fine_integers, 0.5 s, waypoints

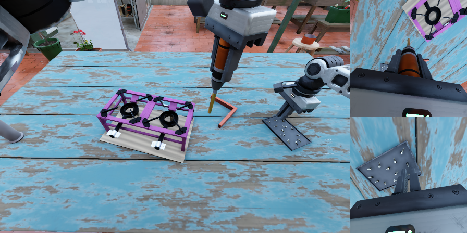R 484 -426 37, -1 -1 -100, 99 13 -1, 8. L 398 -102 290, 0 -1 -100, 93 38 0, 34. Base. Head 0 50. Camera 117 0 466, 64 0 -77, 0 -100 0
48439,-42644,3685,20704,23600,-167,768,39843,-10221,28983,17536,26038,-97,3429,0,0,0,-10,8712

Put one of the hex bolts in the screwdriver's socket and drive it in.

48353,-42746,2741,20808,23503,-156,884,39831,-10191,29067,17523,26012,25,2429,-8,-1,2,-11,8707
